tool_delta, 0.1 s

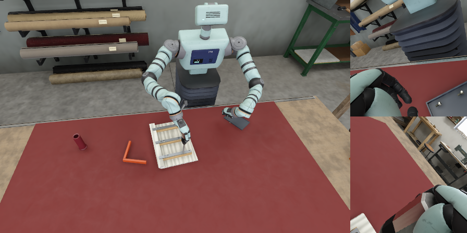R 58 788 565, 8 100 3, 47 -1 -88, 27, tips 12 19 104, 17 59 105, 4 59 104. L 355 926 829, 16 96 22, 80 0 -60, 2, tips 15 -29 90, 15 -50 92, 6 -37 62. Base. Camera 981, 1 75 66, 100 -1 0

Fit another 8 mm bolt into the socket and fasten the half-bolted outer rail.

R499500511501500500485t502515496i499486496m500498500 L500500500500500500501t500500500i501501500m500500500 B500500500
